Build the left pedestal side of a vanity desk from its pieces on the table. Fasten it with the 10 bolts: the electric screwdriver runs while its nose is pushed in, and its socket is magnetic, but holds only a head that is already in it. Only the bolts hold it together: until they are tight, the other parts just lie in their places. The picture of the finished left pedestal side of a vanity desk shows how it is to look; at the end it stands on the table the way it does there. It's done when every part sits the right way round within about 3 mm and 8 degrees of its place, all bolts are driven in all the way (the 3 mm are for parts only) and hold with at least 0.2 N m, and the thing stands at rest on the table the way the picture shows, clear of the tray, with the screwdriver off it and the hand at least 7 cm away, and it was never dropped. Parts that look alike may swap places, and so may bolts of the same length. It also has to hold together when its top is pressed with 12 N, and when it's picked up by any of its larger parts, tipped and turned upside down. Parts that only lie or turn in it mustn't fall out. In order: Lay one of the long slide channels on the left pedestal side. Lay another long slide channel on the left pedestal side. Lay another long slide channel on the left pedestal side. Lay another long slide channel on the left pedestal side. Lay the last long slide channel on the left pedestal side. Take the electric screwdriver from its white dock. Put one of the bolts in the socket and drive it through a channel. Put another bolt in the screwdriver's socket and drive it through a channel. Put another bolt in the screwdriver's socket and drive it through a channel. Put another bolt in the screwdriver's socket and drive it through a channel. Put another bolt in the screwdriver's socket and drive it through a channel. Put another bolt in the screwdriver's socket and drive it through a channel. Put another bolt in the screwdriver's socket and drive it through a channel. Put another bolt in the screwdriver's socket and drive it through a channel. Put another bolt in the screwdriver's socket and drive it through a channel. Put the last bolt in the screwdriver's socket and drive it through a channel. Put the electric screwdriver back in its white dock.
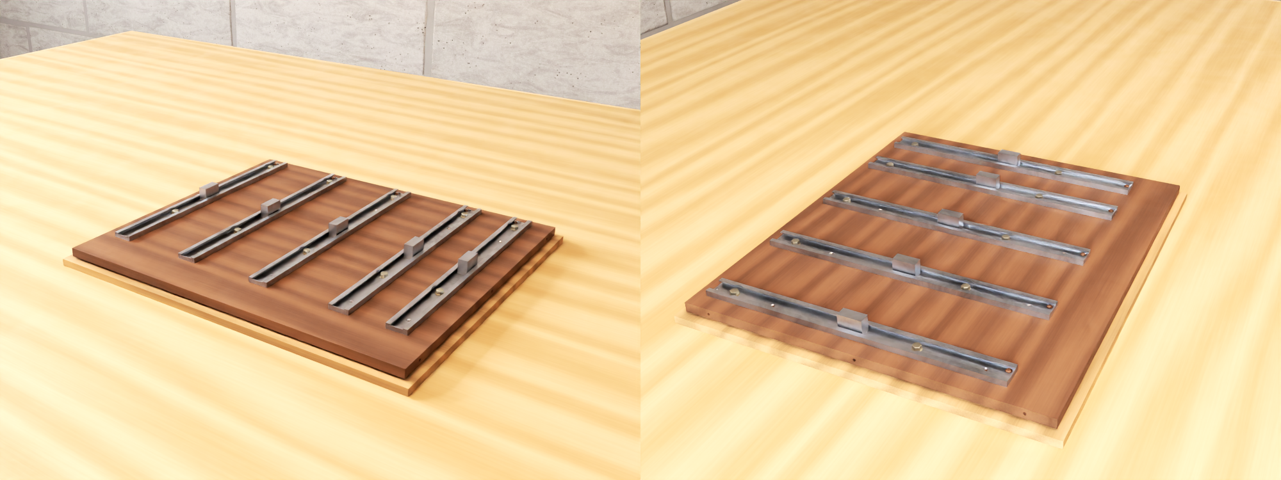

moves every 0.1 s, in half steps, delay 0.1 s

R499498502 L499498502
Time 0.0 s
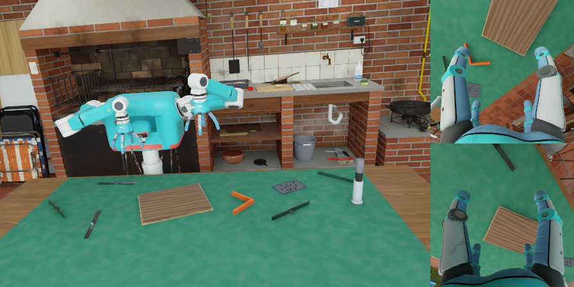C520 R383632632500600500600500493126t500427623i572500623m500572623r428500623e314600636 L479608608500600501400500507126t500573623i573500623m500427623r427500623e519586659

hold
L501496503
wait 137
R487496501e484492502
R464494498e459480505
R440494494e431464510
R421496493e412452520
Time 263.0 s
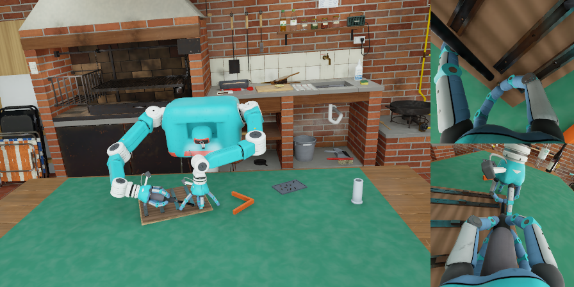C520 R434678577594534505487548413023t500483623i516500623m500519622r480500623e367644644 L470693579491600498473500596000t500506610i587500616m500494611r413500616e540630611

Rt498517491i481508490m492469479r533506478
Rt498517491i481508489m492469479r533507477
Rt498517491i481508489m492469479r533507477
Rt498517491i481508490m492469479r533507478
Rt498517491i481508490m492469479r533507478
R499502502t498517491i481508490m492469479r533507478
R499508502t498517491i481508490m492469479r533507478
R501510503t498517491i481508490m492469479r533507478
R499508502t498517491i481508490m492469479r533507478
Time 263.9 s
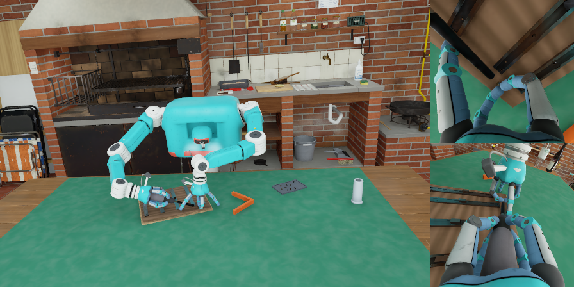C520 R434679577594534505487548413023t500483623i516500623m500519622r480500623e367645644 L470693579491600498473500596000t500506610i587500616m500494610r413500616e540630611

R499504502t498517491i481508490m492469479r533507478
Rt498517491i481508489m492469479r533507477
Rt498517491i481508489m492469479r533507477
Rt498517491i481508490m492469479r533507478
Rt498517491i481508490m492469479r533507478
Rt498517491i481508490m492469479r533507478
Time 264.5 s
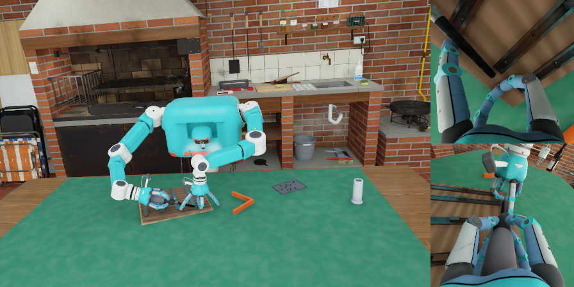C520 R434680577594534505487548413023t500483623i516500623m500519622r480500623e368645644 L470693579491600498473500596000t500506610i587500616m500494610r413500616e540630611

Rt498517491i481508490m492469479r533507478
Rt498517491i481508490m492469479r533507478
Rt498517491i481508490m492469479r533507478
Rt498517491i481508490m492469479r533507478
Rt498517491i481508490m492469479r533507477
Rt498517491i481508490m492469479r533507477
Rt498517491i481508490m492469479r533507477
Rt498517491i481508490m492469479r533507477
Rt498517491i481508490m492469479r533507477
Rt498517491i481508490m492469479r533507477
Rt498517491i481508490m492469479r533507477
Rt498517491i481508490m492469479r533507477
Rt498517491i481508490m492469479r533507477
Rt498517491i481508490m492469479r533507477
Rt498517491i481508490m492469479r533507477 Lt500499500
Rt498517491i481508490m492469479r533507477
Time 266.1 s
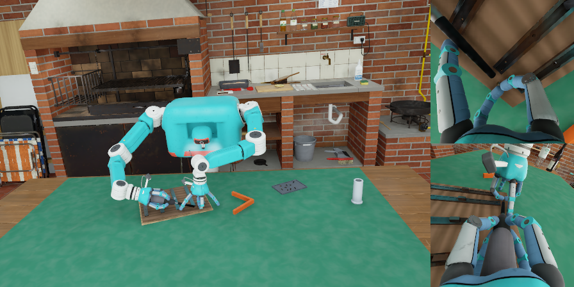C520 R434680577594534505487548413023t500483623i516500623m500519622r480500623e368645644 L470693579491600498473500596000t500506610i587500616m500494610r413500616e540630611

Rt498516491i481508490m492469479r533507477
Rt498516491i481508490m492469479r533507477
Rt498517491i481508490m492469479r533507477
Rt498516491i481508490m492469479r533507477
Rt498516491i481508490m492469479r533507477
Rt498516491i481508490m492469479r533507477
Rt498516491i481508490m492469479r533507477
Rt498516491i481508490m492469479r533507477
Rt498516491i481508490m492469479r533507477
Rt498516491i481508490m492469479r533507477
Rt498516491i481508490m492469479r533507477
R504494502t498516491i481508490m492469479r533507477
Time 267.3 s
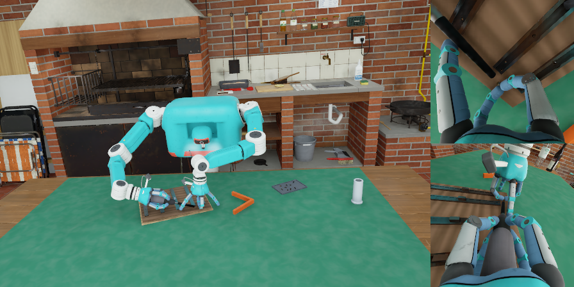C520 R434680577594534505487548413023t500483623i516500623m500519622r480500623e368645644 L470693579491600498473500596000t500505611i587500616m500494611r413500616e540630611

R512490503t498516491i481508490m492469479r533507477
R516490502t498516491i481508490m492469479r533507477
R513496501t498516491i481508490m492469479r533507477
R508502501t498516491i481508490m492469479r533507477
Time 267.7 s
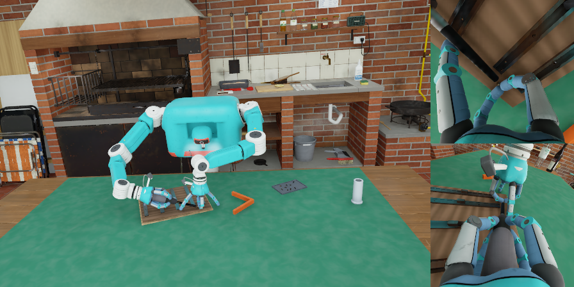C520 R436680578594534505487548413023t500483623i516500623m500519622r480500623e368645644 L470693579491600498473500596000t500505611i587500616m500494611r413500616e540630611

R507504503t498516491i481508490m492469479r533507477
R506502502t498516491i481508490m492469479r533507477
R506500502t498516491i481508490m492469479r533507477
Rt498516491i481509490m492469479r533507477
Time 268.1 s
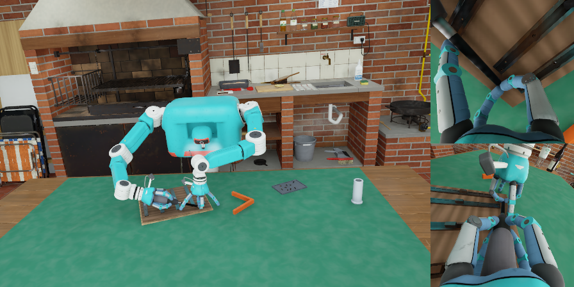C520 R437681578594534505487548413023t500483623i516500623m500519622r480500623e369646644 L470693579491600498473500596000t500505611i587500616m500494611r413500616e540630611

R506496500t498516491i481509490m492469479r533507477
R506496500508502501500t498516491i481509490m492469479r533507477
R504498500522508500500t498516491i481509490m492469479r533507477
R504498500534514501500t498516491i481509490m492469479r533507477
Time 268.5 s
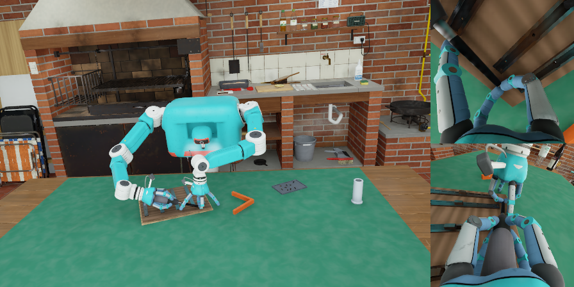C520 R438681577594534505486552416023t500484623i516500623m500519622r480500623e369646643 L470693579491600498473500596000t500506611i587500616m500494610r413500616e540630611

R503498499545518501500t498516491i481509490m492469479r533507477 Lt500499499
R504496502551520502500t498516492i481509490m492469479r533507477
R504498502551522502500t498516492i481509490m492469479r533507477
R503496503551522502500t498516492i481509490m492469479r533507477e498508506
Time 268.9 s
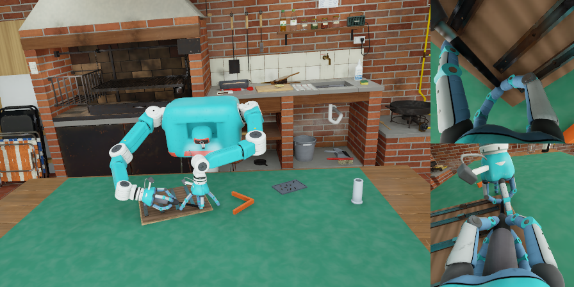C520 R438681577594533504477573436023t500484623i516500623m500519622r480500623e369646643 L470693579491600498473500596000t500506611i587500616m500494610r413500616e540630611

R503496503552520500500t498516491i481509490m492469478r533507477
R503498503552520500500t498516491i481509490m492469478r533507477
R503496503553522503500t498516492i481509490m492469479r533507478
R503494503551520502500t498516492i481509490m492469479r533507478e492502503
